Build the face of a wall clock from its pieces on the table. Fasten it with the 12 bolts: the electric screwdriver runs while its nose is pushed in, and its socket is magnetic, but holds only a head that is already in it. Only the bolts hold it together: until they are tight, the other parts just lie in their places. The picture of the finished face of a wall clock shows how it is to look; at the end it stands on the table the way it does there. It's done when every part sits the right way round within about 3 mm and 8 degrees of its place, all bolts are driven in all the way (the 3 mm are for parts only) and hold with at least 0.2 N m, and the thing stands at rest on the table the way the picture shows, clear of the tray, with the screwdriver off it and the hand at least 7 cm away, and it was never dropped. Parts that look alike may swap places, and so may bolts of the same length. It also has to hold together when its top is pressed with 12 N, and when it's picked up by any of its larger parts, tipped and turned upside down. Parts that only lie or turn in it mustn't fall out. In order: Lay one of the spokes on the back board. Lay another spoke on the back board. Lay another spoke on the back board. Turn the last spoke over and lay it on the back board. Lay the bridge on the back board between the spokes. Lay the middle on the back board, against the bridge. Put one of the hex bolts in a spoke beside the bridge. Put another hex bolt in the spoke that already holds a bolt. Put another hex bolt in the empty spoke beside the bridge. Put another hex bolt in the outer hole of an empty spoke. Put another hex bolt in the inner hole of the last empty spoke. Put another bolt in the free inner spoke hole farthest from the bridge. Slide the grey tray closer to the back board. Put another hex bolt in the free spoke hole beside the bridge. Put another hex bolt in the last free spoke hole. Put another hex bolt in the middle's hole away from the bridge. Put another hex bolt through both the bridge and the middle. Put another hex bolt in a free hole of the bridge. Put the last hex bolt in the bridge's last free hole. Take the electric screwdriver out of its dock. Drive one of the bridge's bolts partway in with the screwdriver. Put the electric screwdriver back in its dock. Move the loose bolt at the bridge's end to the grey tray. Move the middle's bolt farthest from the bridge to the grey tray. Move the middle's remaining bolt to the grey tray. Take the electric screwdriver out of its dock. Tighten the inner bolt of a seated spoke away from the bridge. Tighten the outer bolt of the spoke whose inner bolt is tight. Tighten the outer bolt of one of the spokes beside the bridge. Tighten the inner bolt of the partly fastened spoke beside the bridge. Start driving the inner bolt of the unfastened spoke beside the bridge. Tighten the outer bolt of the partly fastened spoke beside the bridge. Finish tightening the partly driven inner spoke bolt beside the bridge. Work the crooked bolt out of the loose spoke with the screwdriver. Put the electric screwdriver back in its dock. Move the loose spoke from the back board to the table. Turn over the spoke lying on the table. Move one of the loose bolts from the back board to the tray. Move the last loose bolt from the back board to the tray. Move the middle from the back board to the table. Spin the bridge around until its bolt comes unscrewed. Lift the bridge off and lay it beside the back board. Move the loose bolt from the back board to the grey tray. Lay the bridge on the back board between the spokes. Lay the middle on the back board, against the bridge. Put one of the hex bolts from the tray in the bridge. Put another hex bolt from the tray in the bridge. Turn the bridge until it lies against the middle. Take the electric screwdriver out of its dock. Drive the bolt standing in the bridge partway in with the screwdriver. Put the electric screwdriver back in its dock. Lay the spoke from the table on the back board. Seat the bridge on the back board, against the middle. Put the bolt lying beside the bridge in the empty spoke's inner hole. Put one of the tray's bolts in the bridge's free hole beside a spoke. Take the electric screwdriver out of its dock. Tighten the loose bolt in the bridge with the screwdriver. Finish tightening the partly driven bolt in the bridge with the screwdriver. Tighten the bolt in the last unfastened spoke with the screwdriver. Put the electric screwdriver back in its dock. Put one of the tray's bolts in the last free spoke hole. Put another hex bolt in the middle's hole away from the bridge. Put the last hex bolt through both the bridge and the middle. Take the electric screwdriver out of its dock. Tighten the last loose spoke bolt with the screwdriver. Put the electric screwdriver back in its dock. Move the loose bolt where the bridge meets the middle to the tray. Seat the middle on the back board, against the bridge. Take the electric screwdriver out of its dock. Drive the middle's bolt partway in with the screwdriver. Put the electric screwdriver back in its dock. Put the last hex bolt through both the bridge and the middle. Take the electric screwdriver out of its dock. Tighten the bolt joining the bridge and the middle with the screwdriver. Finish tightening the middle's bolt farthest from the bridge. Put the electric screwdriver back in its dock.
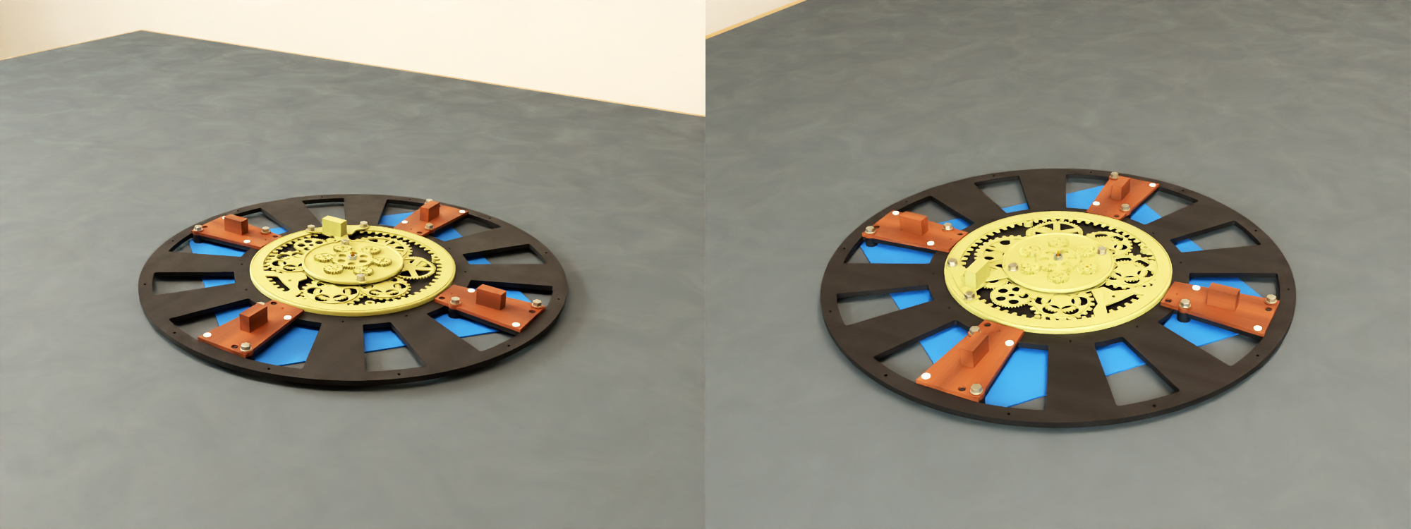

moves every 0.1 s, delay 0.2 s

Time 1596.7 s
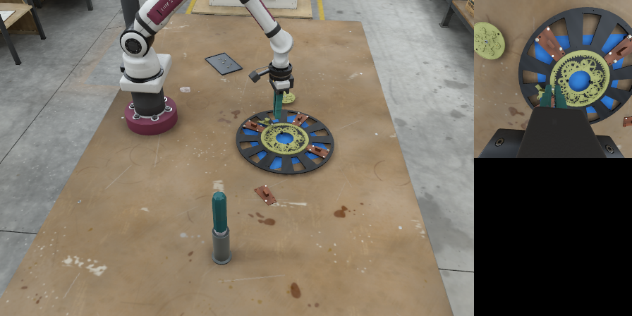C543 R535686498503600499529498404006

R493498504498465500500
R494499504498465500500
R494499503498464500509
R494498503498464500500
